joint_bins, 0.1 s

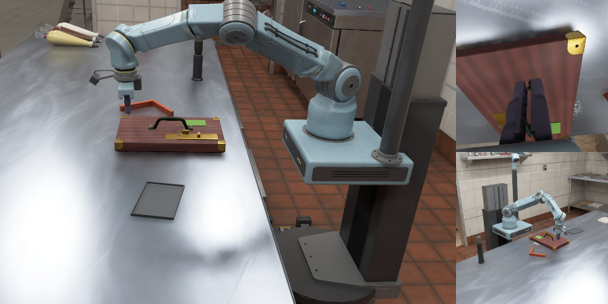R joints -24 60 -48 69 18 84 129, 694 22 84, -4 -1 -100, 6 -100 1, 6. Torso joints 431. Base. Camera 579 1364 586, -13 -89 -43, -99 11 7

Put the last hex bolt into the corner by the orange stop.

137 133 128 116 122 145 133 0 128 128 128 128
